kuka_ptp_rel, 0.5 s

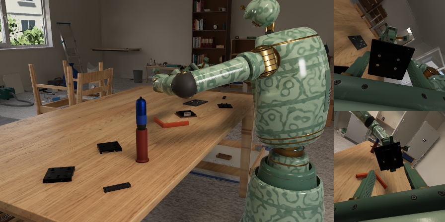R joints 64 43 -54 101 -52 52 -134, 523 -41 210, 0 100 -1, 71 1 70, 63. L joints 86 51 -84 102 -18 46 -67, 523 55 213, 0 -100 0, -71 0 71, 79. Torso joints 204. Base. Camera -105 1426 427, 44 -86 -25, -89 -46 0

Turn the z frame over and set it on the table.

R: PTP_REL {A1 0.21, A2 -0.57, A3 -0.35, A4 0.19, A5 -0.37, A6 -0.81, A7 0.72}
L: GRIP(69.4)
